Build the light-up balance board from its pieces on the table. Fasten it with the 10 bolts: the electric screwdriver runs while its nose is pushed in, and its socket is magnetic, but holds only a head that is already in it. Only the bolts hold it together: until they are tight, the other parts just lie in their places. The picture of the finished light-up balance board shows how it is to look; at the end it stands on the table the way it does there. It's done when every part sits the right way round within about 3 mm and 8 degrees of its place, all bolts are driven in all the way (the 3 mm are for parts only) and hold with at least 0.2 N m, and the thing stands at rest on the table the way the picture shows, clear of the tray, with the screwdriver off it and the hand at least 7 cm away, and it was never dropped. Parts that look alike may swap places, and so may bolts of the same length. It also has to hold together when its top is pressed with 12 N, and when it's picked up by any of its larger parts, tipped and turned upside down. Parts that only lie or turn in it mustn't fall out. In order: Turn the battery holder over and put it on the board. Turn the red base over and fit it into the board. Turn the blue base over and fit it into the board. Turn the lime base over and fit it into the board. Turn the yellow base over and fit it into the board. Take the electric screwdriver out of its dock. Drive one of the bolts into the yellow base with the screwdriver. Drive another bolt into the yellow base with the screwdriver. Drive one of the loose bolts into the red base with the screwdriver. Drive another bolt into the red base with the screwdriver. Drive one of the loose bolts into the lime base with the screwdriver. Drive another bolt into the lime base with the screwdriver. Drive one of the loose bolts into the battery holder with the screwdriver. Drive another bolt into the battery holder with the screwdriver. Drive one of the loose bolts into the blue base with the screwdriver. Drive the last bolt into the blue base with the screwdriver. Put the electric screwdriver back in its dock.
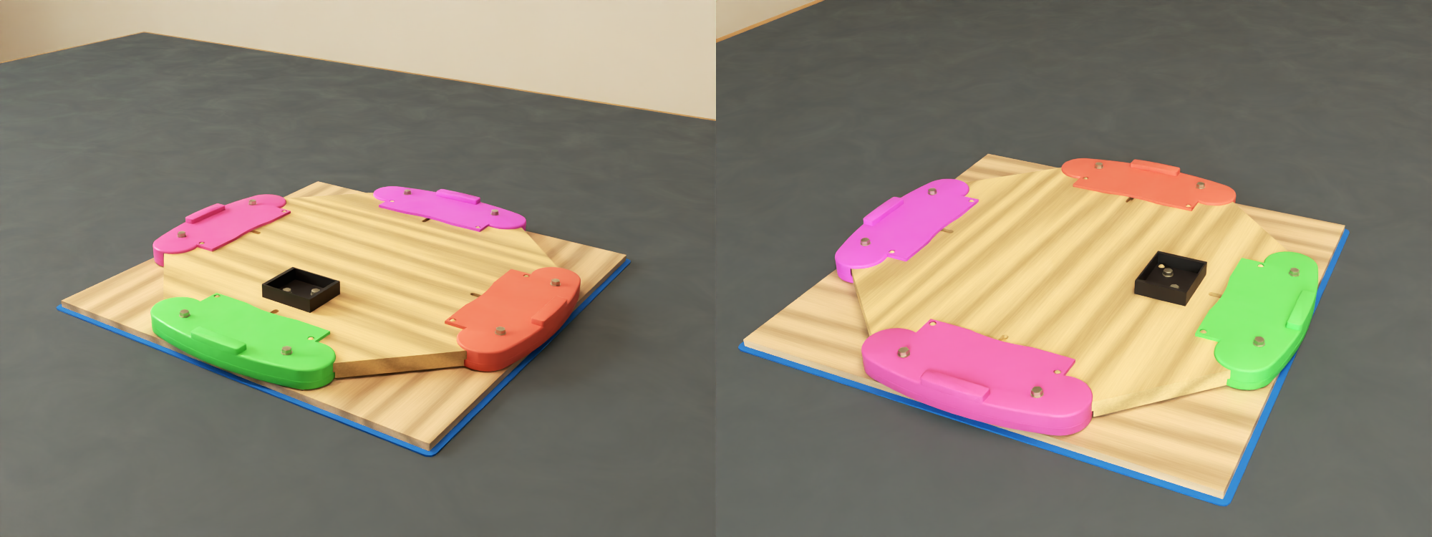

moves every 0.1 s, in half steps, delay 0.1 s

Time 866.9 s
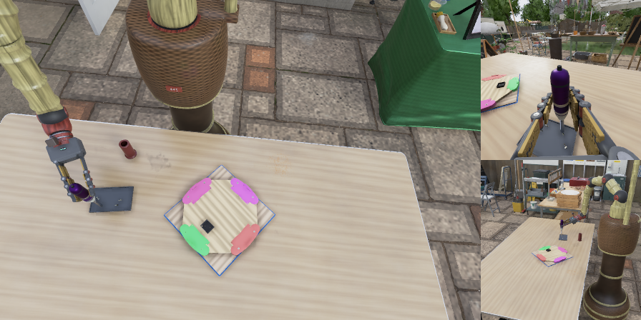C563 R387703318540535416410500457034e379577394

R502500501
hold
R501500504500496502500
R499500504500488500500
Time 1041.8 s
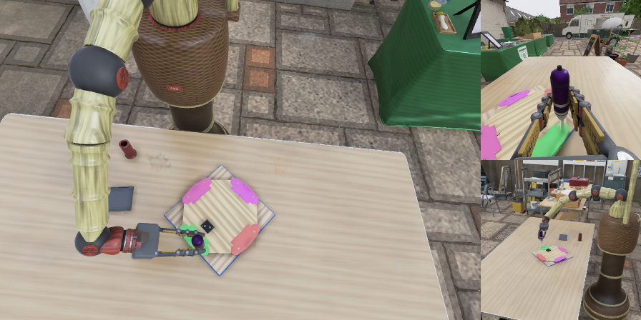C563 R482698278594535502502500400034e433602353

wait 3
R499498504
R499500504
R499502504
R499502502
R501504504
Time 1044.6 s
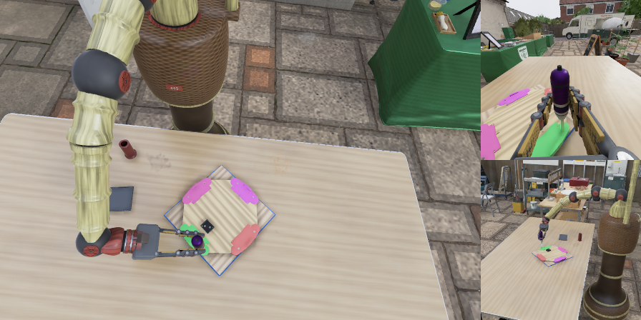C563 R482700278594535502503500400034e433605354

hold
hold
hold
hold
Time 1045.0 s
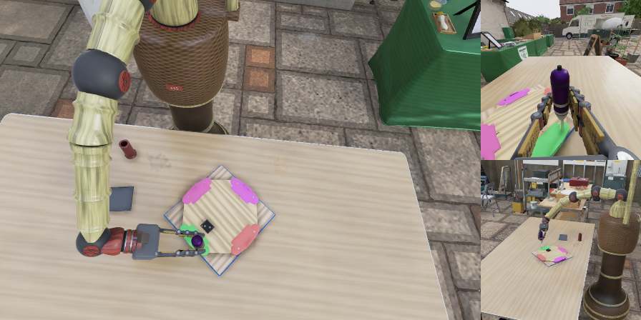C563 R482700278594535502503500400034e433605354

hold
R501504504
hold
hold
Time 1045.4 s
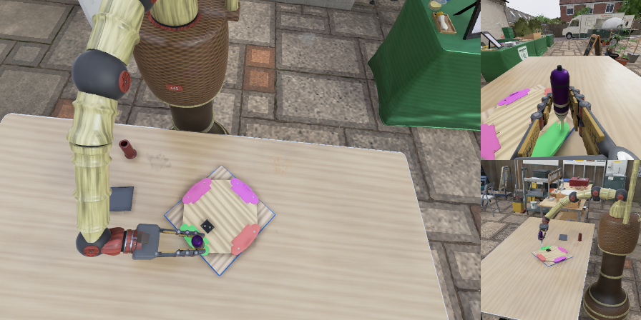C563 R482700278594535502503500400034e433605354

hold
hold
hold
hold
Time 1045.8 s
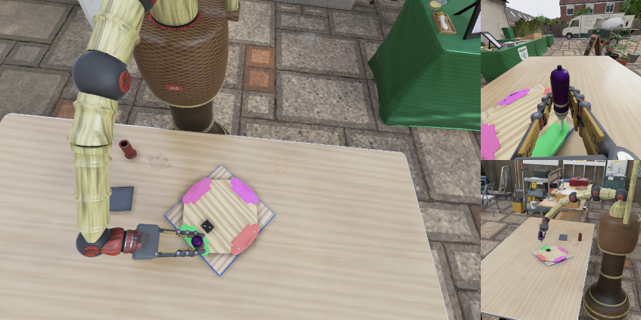C563 R482700278594535502503500400034e433606354

R501504506
hold
hold
hold
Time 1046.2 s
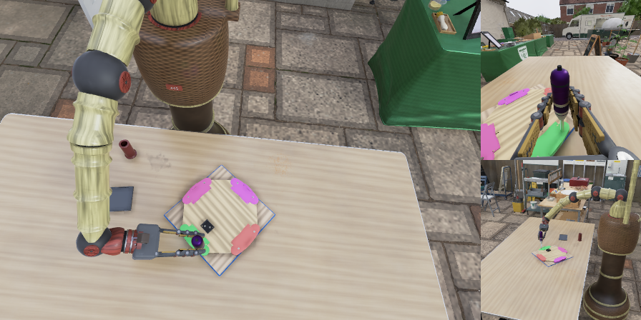C563 R482700278594535502502500400034e433606354

hold
hold
hold
hold
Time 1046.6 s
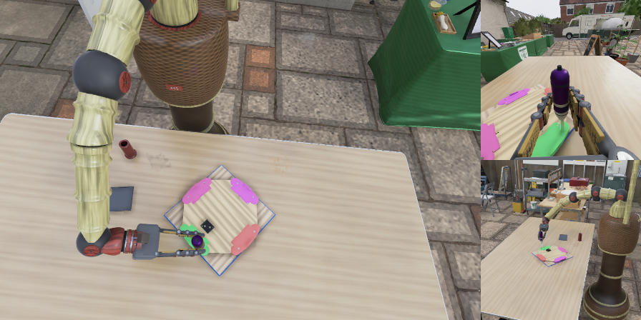C563 R482700278594535502503500400034e433606354

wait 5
R501500506
R501496506
R501492506
R501488504
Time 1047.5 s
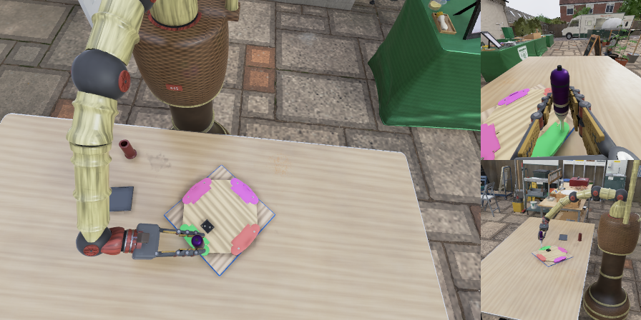C563 R482700278594535502502499400034e433605354

R501482504
R501472504
R499466504
R499470504
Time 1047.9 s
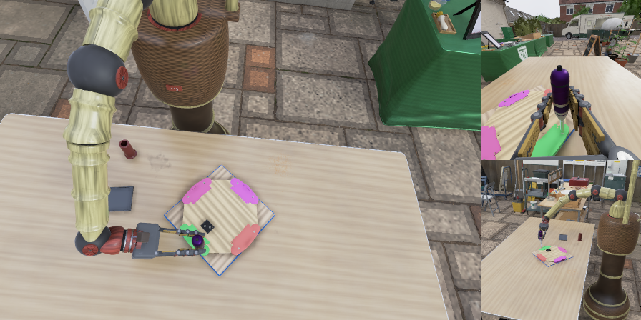C563 R483696278594535502502499400034e433599353

R499480504
R500484500
R499490502
R499492502
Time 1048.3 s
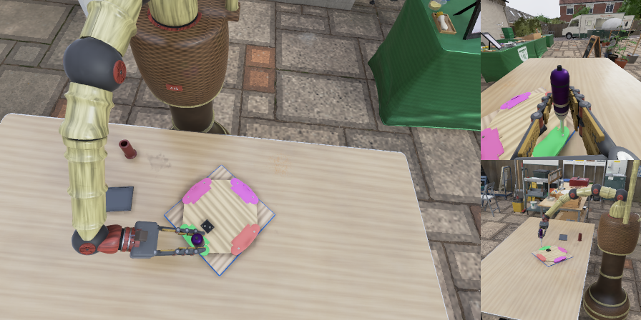C563 R483694278594535502502499400034e433597353

hold
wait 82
R497494505
R492488510
R484482520
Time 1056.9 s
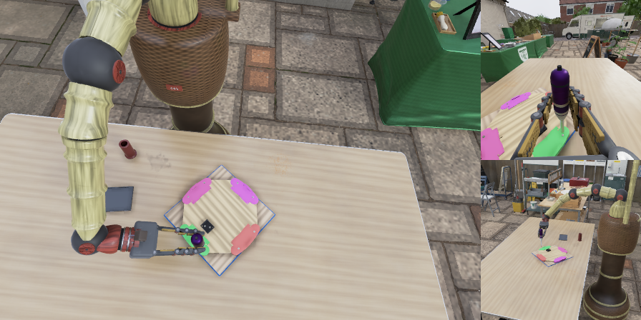C563 R482693279594535502502499400034e433596353

R471472534
R459466549
R447458561
R443456568
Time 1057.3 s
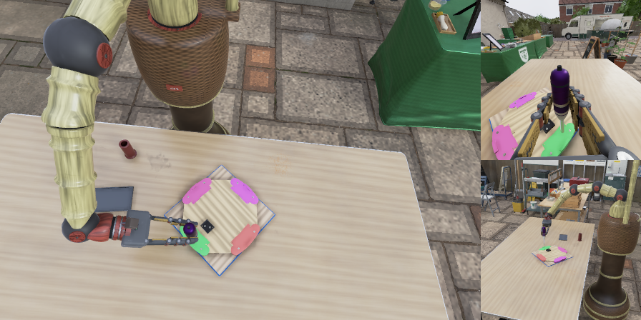C563 R476689286594535501501499400034e429588355

R439458571
R440460573
R438460575
R436460576
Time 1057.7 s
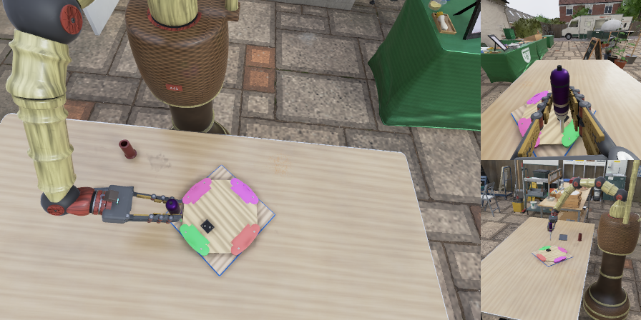C563 R462680303594535501501499400034e418570362

R432464577
R433468579
R436472582
R438476583
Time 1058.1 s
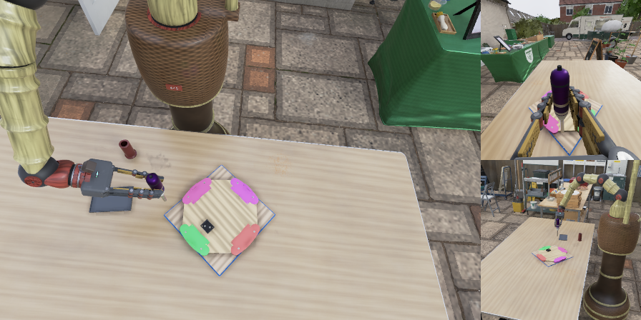C563 R450674317594535501501499400034e411562368

R438478583
R438480581
R435484578
R435488578
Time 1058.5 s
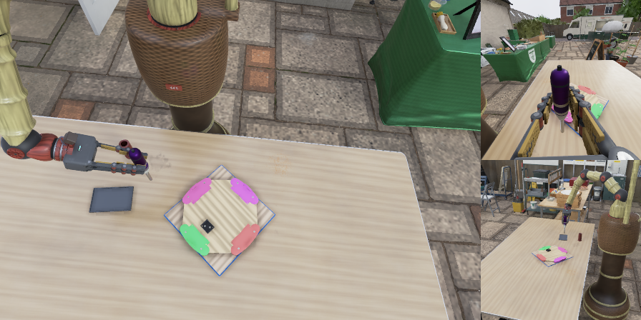C563 R434670336594535501501499400034e399554379

R437492578
R439496577
R438500581
R436502582
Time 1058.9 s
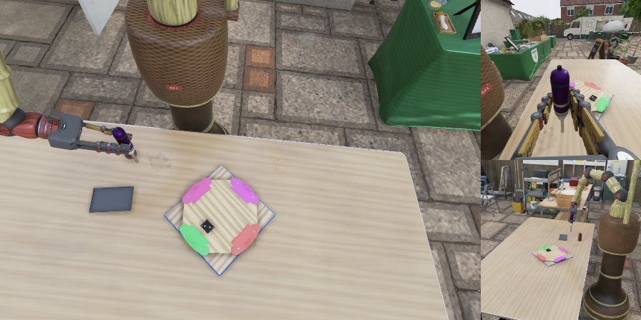C563 R422670350594535501501499400034e391553386

R435502580
R438508575
R447518567
R458524554
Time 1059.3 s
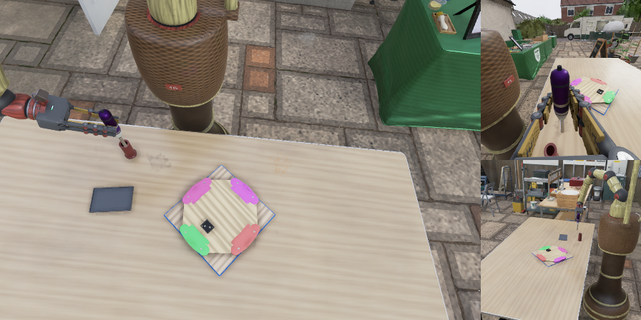C563 R409671366594535501501499400034e381553396

R471528540
R482526527
R493520514
R500512506
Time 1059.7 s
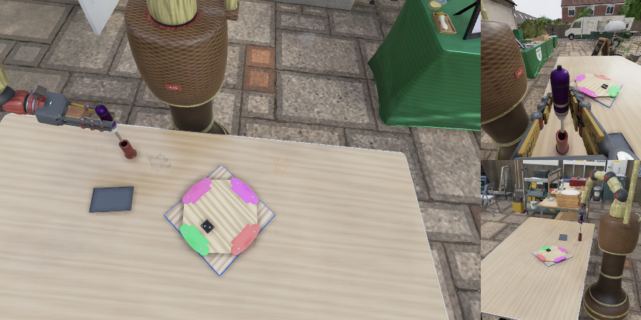C563 R403678373594535502502499400034e375560400

hold
hold
hold
hold
hold
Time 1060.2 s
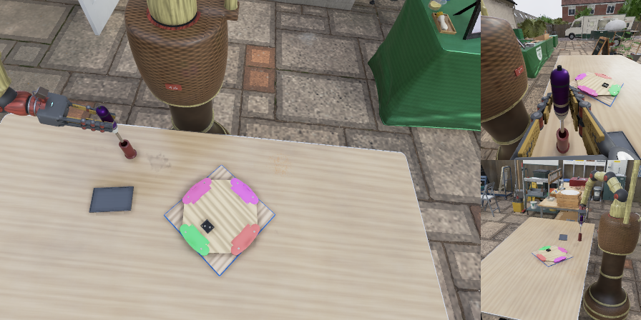C563 R403679373594535502502499400034e374560400

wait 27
R502500501
R502508501
R504520501
R502538501
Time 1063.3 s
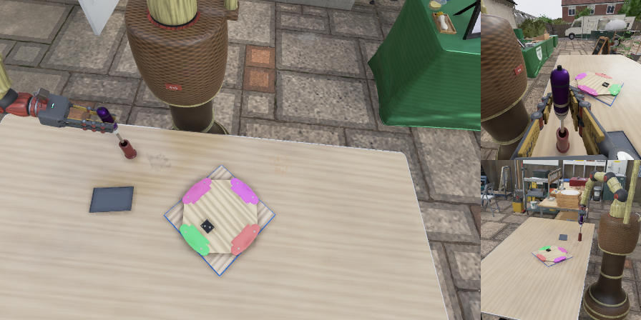C563 R403681373594535502502499400034e374561400

R500554502
R503564503
R503562503500500502500
R505554503
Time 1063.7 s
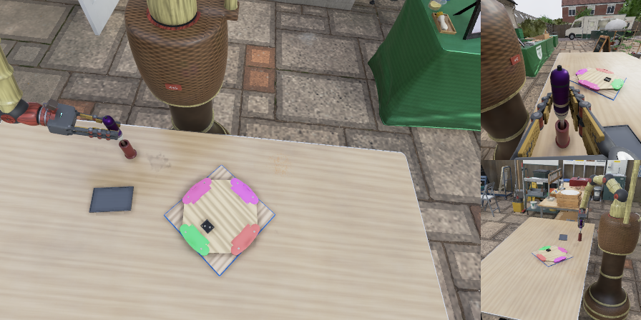C563 R403693373594535502502500400034e372572398

R505540503
R502524501
R500512502
R500506502
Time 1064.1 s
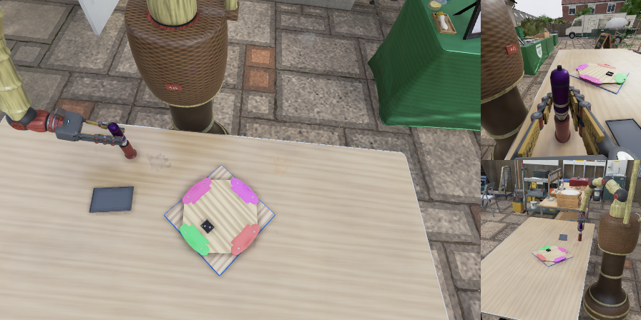C563 R403702373594535502503500400034e371580397

R502504501
R502502500
R502502501500500500528
hold
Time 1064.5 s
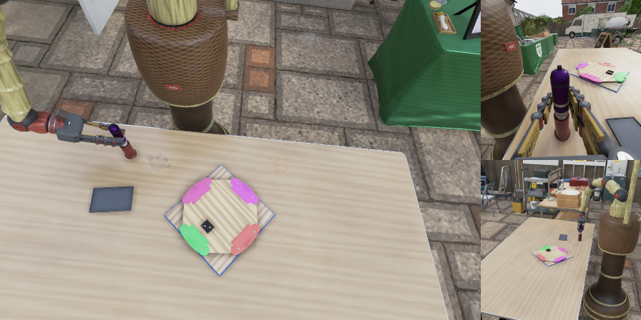C563 R403703373593535502503500400034e371582397

hold
hold
hold
hold
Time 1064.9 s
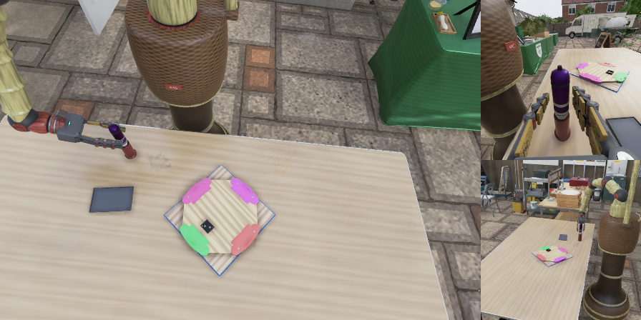C563 R403703373594535502502500400057e371583397

hold
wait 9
R497496503
R488494503
R476488502
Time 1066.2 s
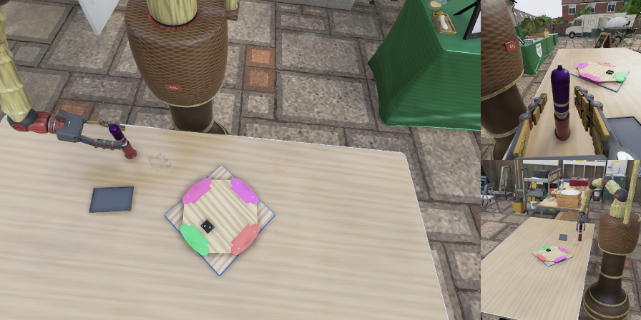C563 R402703374594535502502500400062e371583398

R461480499
R448468498
R438460499
R440454498
